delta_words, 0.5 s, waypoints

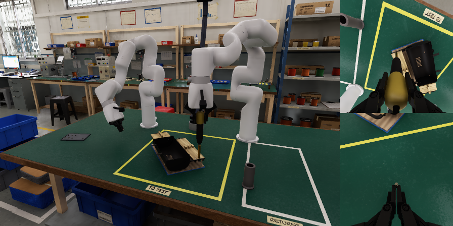R -311 460 1172, 46 82 -34, -59 0 -80, 2. L 123 287 831, 1 100 0, -100 1 4, 35. Camera 530, -1 30 95, 100 2 0

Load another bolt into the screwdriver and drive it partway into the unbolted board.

R right 89 up 9 near 18 tipnear 9 ccw 24 tipright 22 close 2 L down 5 tipaway 0 close 35
